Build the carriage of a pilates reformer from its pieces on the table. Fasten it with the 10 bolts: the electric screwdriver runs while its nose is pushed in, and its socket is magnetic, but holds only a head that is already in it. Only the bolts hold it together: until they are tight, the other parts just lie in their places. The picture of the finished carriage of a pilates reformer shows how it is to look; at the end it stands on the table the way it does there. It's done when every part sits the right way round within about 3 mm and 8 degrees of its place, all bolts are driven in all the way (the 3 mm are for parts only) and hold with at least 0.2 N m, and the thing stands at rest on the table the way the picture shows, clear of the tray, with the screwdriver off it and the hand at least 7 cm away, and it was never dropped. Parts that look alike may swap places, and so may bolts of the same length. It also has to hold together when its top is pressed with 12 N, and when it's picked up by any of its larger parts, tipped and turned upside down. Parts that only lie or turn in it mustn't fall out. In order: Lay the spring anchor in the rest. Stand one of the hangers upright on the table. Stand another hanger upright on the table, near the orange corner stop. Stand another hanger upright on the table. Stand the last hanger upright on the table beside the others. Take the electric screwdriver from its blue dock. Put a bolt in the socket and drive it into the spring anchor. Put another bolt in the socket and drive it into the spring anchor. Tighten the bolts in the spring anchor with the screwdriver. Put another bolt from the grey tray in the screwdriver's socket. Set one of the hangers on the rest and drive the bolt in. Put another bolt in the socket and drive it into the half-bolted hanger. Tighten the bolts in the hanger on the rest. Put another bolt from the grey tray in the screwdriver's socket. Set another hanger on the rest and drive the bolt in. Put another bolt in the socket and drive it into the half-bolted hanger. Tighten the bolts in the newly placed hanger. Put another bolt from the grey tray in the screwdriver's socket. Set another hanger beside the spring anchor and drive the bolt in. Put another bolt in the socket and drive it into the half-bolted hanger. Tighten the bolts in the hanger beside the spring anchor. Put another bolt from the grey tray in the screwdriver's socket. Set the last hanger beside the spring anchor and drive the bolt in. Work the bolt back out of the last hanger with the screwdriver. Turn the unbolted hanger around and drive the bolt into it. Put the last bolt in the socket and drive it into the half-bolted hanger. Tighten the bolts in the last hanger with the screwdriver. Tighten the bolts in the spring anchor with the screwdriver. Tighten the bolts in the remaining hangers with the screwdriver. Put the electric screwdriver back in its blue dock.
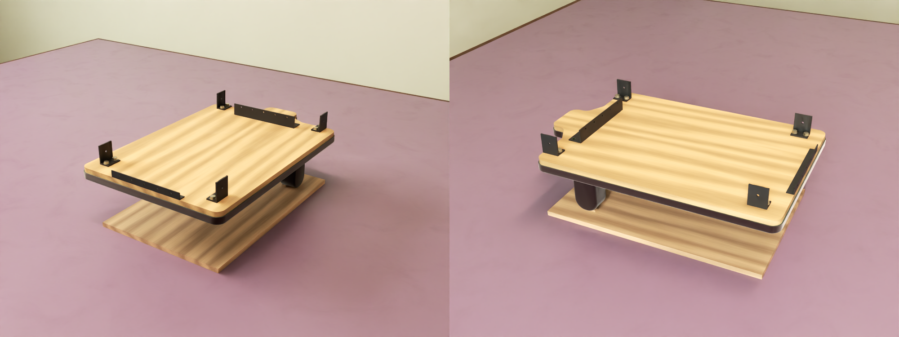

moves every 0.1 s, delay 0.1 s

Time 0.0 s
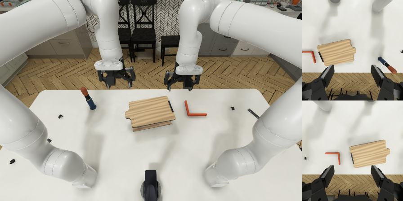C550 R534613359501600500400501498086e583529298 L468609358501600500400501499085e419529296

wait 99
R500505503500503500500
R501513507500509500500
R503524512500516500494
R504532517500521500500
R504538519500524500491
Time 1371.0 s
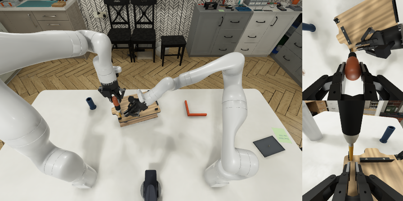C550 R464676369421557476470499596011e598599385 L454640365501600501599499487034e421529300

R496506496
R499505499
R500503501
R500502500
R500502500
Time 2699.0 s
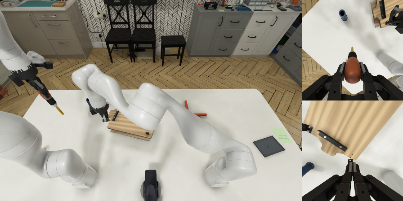C550 R439666352498600501532501405001e500572304 L379617356499600497583499444034e417528289

R499500500499527500500
R499503499499526500500
R499509499500527500500
R499516499500522500500
R499517500500511500500
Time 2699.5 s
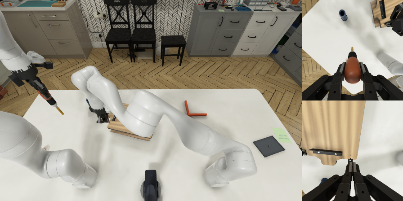C550 R438669351499600501482501402001e497575301 L379617356499600498583499444034e417528289

R500515501
hold
R500502500
hold
hold
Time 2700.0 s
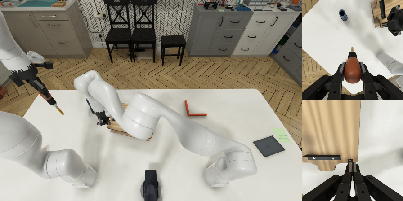C550 R438674352499600501477501403001e496577301 L379617356499600498583499444034e417528289

R500500500500501500500
hold
hold
hold
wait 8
R500503500501500501500
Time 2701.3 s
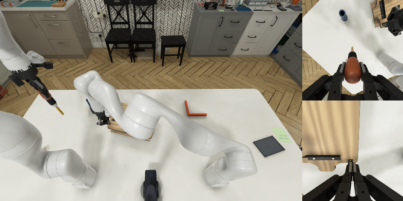C550 R438674352499600501476501403001e496577300 L379617356499600498583499444034e417528289

R501506500501500502500
R501507499
R500505499500500501500
R500504499500500501500
R501503500
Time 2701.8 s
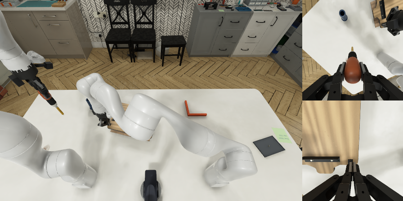C550 R439676351497600502476501403001e496577299 L379617356499600498583499444034e417528289

hold
R500501500
hold
hold
hold
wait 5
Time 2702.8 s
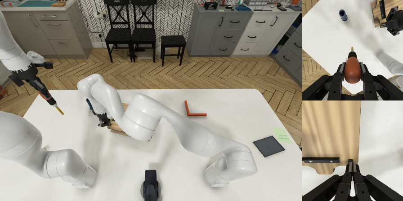C550 R439677351496600502476501403001e496576299 L379617356499600498583499444034e417528289

hold
hold
hold
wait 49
R500501500500500500514
R500501500500500500507
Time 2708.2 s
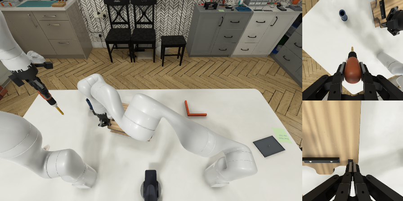C550 R439677351496600502476501403001e496576299 L379617356499600498583499444034e417528289

hold
hold
hold
hold
R499495500 L505500500
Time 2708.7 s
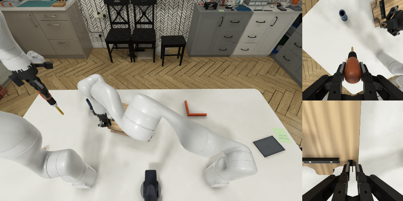C550 R439677351497600502476501403013e496577299 L379617356499600498583499444034e417528289

R499487500 L514502499
R504479501500501500500 L526504499
R514476501500502500500 L539506499
R526480501500503500500 L549508498
R539489501500505500500 L553509498
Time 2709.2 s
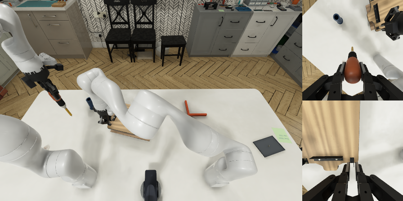C550 R443669352496600502474501403013e499572298 L392620356499600497583499444034e417528284

R549496504500507500500e521474488 L554509498
R553497504500507500500 L555509498
R553496503500507500500 L555508499
R554497503500507499500 L554508499
R554498503500507499500 L552509500
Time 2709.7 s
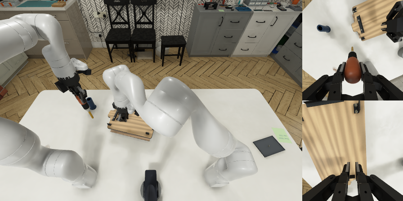C550 R466666353496600502464501407013e511558293 L418624355499600497583500444034e417529279

R553498502500507499500 L549512500
R553498502500507499500 L538514500
R553497501500507499500 L521517500
R553497502500507499500 L507514501
R554497501499507500500 L501507500
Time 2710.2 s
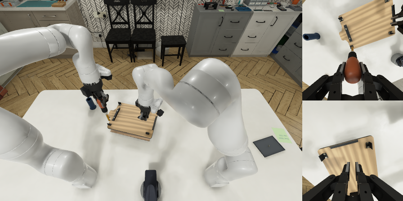C550 R494665354497600502452501412013e525546292 L440632355499600497583500444034e417528285

R555497501500508500496e526485500
R554497501500508499500
R553498501500508499500
R555499502500509499505
R554500500500509499500
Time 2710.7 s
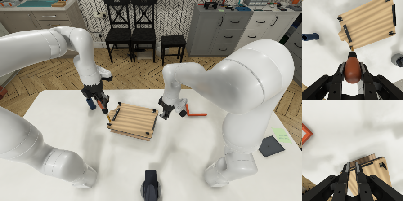C550 R526664355497600502439500421013e540538293 L441634355499600497583499444034e417528286

R553500499500510499500
R553501499500511499500
R553503497500512499500
R554504496500513499500
R554504495500514499500
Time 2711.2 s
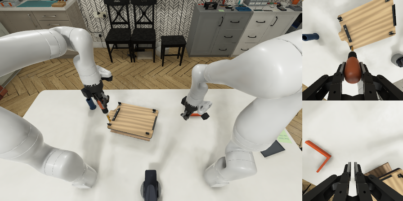C550 R555665354497600502424499435008e555533295 L440634355499600497583499444034e417528286

R555505494499515499500
R555506492499516499500
R555507491500517499500
R554507490500518499500
R551506491500517499500
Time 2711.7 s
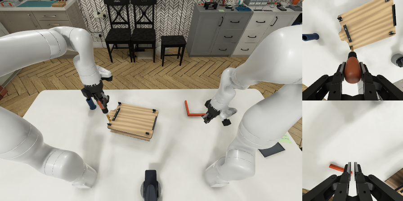C550 R584668349498600502409499459008e563531299 L440634355500600498583499444034e417528286

R547506491499516499500
R543506492499515499500
R540506492500514499500 L500500500
R539506492500514499500
R541507491499514499500
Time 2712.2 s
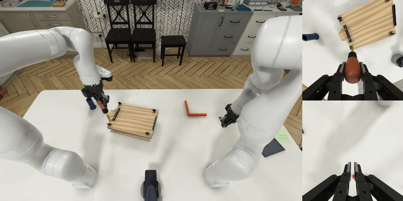C550 R607671345499600502401499487008e567533311 L440634355499600497583499444034e417528286

R542507492500514499500
R542506492500514499500
R544506491500515499500
R547507490499516500500
R549508489499517500500
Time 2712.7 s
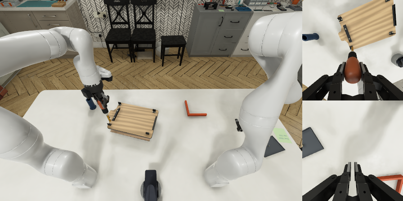C550 R630675340500600501401500514008e576537328 L440634355500600498583499444034e417528286

R552508489500518500500
R552508489500519500500
R552508488500519500500
R552508488500518499500
R553507488500518499500
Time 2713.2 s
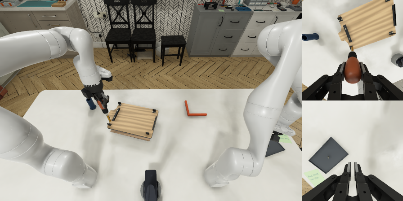C550 R657679334500600500411500546008e597548346 L440634355500600497583499444034e417528286

R550508489500518499500
R548511490501517500500
R537515493501513500500
R519517496
R504515501500502499500
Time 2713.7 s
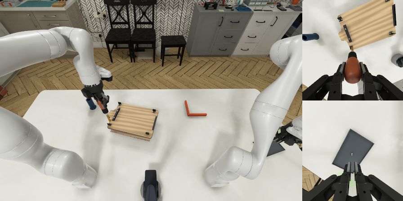C550 R681685329500600500428500569008e620561353 L440634355500600497583499444034e417528286

R500507501
hold
hold
hold
hold
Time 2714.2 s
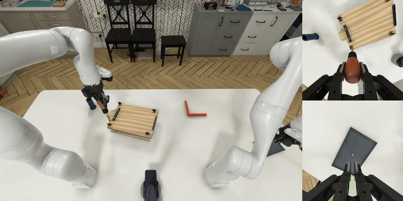C550 R681688329501600500428501570008e622563355 L441634355499600497583499444034e417528286

hold
hold
hold
hold
hold
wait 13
